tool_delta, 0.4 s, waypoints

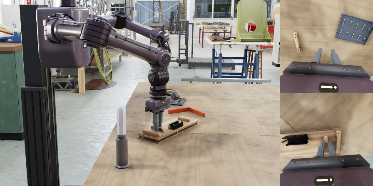R 70 458 1384, -1 100 1, -63 0 -78, 12. L 146 433 2096, 4 100 -4, -14 -4 -99, 32. Base. Camera 1265, 0 22 97, 100 0 0

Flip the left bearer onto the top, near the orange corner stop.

R500500499500500500488 L475382517504495492500 B500500500
